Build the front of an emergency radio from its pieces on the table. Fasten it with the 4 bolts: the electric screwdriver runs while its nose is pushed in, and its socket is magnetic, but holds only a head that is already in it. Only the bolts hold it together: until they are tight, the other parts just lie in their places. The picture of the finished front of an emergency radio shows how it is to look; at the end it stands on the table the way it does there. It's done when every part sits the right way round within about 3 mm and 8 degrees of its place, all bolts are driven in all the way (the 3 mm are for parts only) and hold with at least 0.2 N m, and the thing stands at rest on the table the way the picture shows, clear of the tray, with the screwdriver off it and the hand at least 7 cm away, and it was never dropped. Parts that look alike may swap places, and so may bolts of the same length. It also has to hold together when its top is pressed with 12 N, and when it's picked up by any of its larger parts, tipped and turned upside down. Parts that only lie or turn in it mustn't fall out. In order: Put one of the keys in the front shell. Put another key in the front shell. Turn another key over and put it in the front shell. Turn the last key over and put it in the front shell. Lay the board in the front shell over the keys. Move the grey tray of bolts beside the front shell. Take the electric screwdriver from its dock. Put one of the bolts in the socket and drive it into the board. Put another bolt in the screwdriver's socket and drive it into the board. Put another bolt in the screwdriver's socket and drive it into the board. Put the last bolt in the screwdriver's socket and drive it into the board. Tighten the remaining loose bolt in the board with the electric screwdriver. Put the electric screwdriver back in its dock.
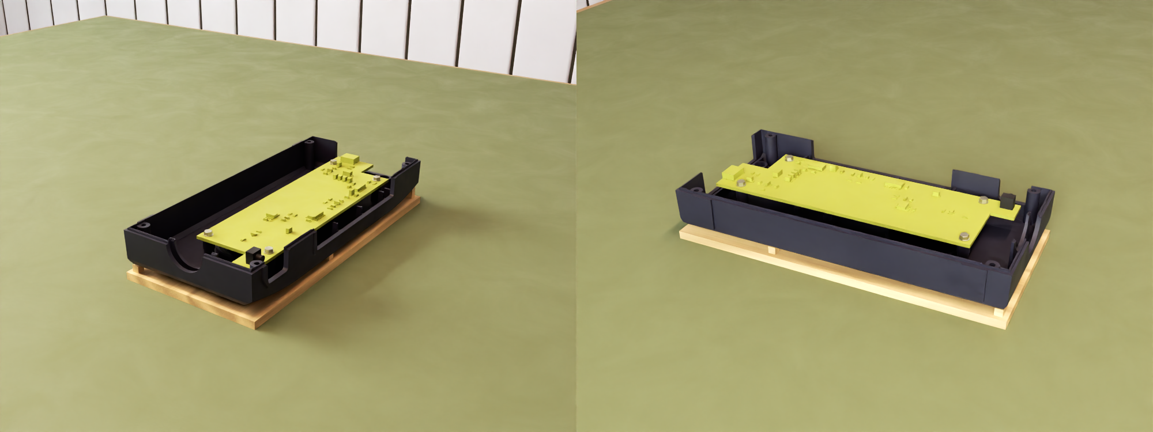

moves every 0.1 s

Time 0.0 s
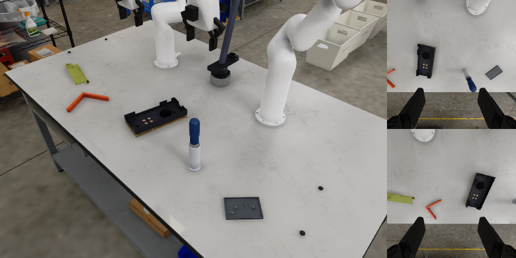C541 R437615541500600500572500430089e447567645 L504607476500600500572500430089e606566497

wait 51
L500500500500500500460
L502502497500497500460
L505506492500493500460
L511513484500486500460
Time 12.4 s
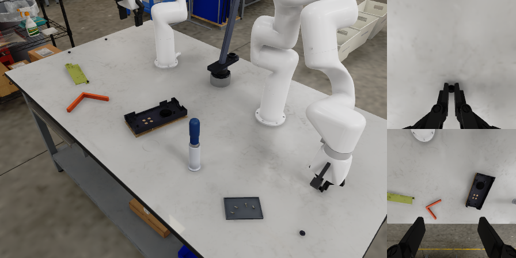C541 R437615541500600500572500430089e447567645 L603698408500600500428500570007e573566476

L500500500500500500493
hold
hold
hold
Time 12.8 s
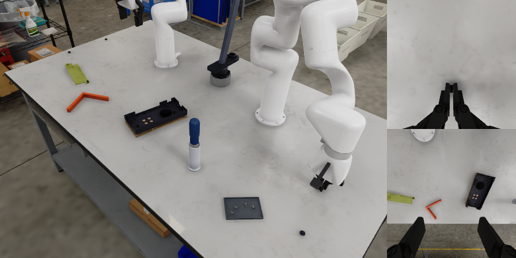C541 R437615541500600500572500430089e447567645 L603698408500600500428500570005e573566476

hold
hold
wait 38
L500495500
L500488500
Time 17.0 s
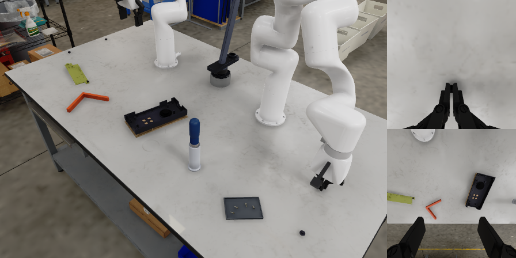C541 R437615541500600500572500430089e447567645 L603696407500600500428500570005e574565477

L496479502
L488473507501501500500
L479469512
L471469518501502500500
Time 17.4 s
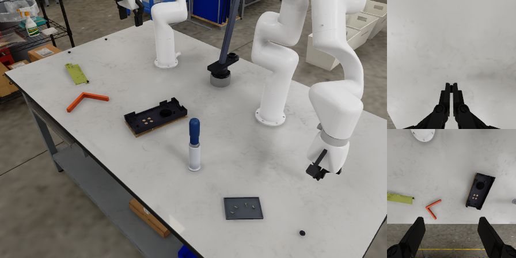C541 R437615541500600500572500430089e447567645 L597685411500600500429500570005e584562492

L465474523500502500500
L460481528500503500500
L456492532
L457497531501502500500
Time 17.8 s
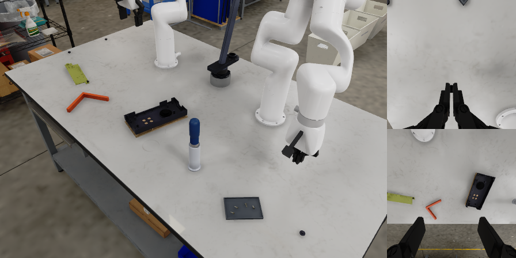C541 R437615540500600500572500430089e447567645 L581679422500600499431501572005e597563510

L455499531501502500500
L455500531501502500500
L455501531501502501500
L455501532500503501500
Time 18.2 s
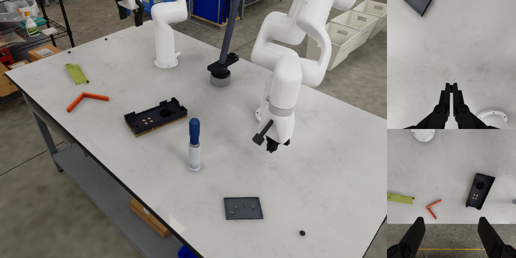C541 R437615541500600500572500430089e447567645 L562679435500600500433500574005e601565517

L456500531
L456500532500502500500
L455499532501502501500
L456500532501502501500
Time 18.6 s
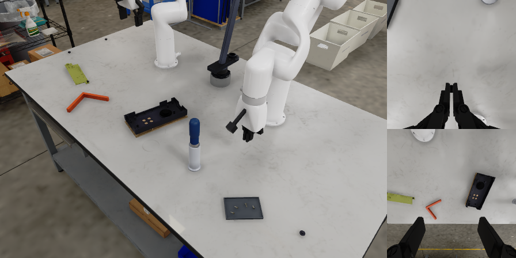C541 R437615541500600500572500430089e447567645 L543679448500600500435501576005e604567519

L455499530501502501500
L454501530501503500500
L453500528
L453501528500502501500
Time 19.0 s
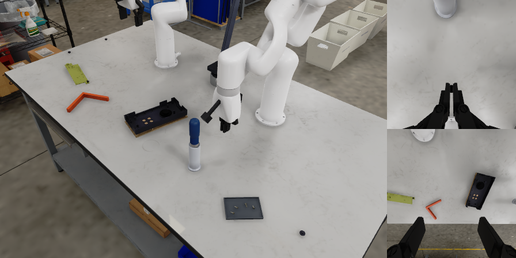C541 R437615541500600500572500430089e447567645 L524679460501600500438501578005e600564512

L452499526500502502500
L452499527501503501500
L451499525
L451500524500502501500
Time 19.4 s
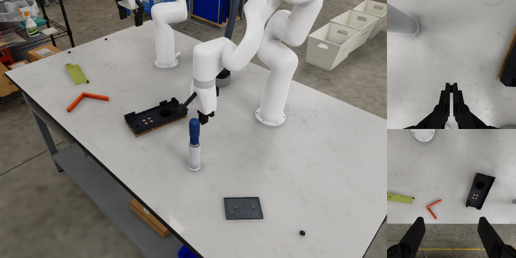C541 R437615541500600500572500430089e447567645 L505679470501600500440500580005e588561506

L450500524500502501500
L451500523500502501500
L452501522500502500500
L450500522500502500500
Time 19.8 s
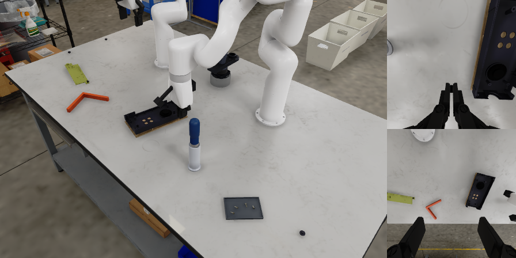C541 R437615541500600500572500430089e447567645 L484679480501600500442500582005e572561501

L450501522500502501500
L453503521500502501500
L455507523500503500500
L457511523
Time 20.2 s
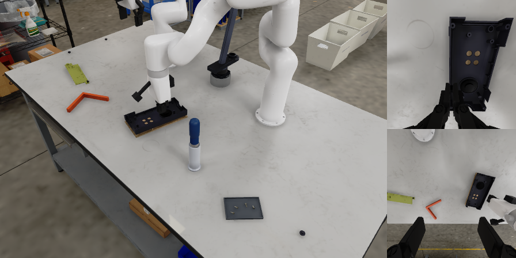C541 R437615541500600500572500430089e447567645 L464681489501600500445500584005e556565498

L466517519500502501500
L479521512
L489521505
L496518502
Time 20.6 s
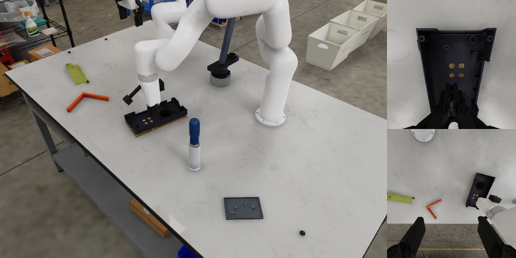C541 R437615541500600500572500430089e447567645 L456689493500600500446500584005e544570496

L499511499
hold
hold
L500500499
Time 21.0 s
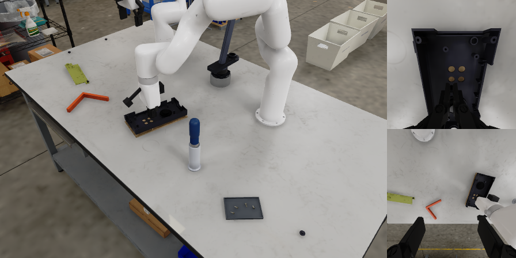C541 R437615541500600500572500430089e447567645 L456691493499600500446500584005e543571496

hold
hold
hold
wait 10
L499502499
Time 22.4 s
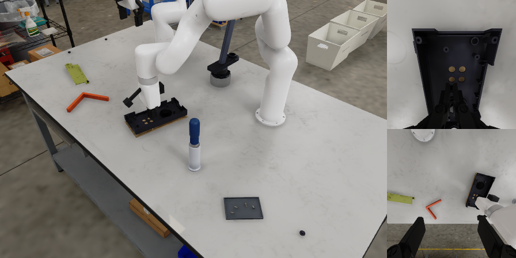C541 R437615541500600500572500430089e447567645 L456691493500600500446500584005e543571496

L496505498
L496508498
L497508499500500501500
L499506500
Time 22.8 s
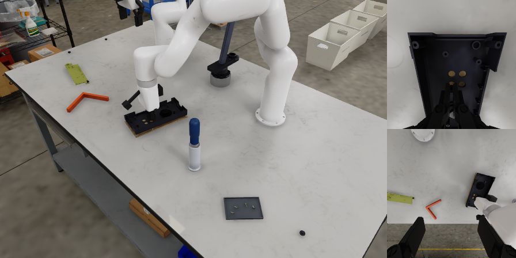C541 R437615541500600500572500430089e447567645 L454694492499600500446500584005e540572495

hold
hold
L500500500
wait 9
L500500500499500501500
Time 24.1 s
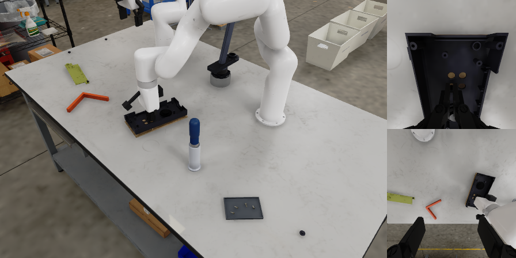C541 R437615541500600500572500430089e447567645 L454694492499600500446499584005e540572495

L500502500
L500503500
L500504500
L500504500
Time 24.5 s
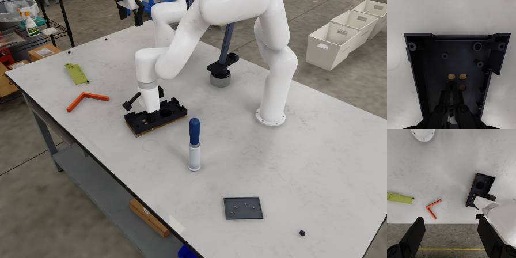C541 R437615541500600500572500430089e447567645 L454696492498600499446500584005e540572496

hold
hold
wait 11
L500501500500500500514
L500501500500500500505
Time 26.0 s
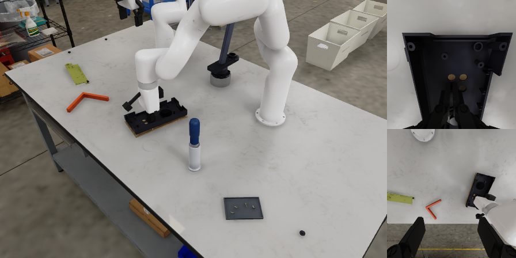C541 R437615541500600500572500430089e447567645 L454696492498600499446500584006e540573496

hold
hold
hold
hold
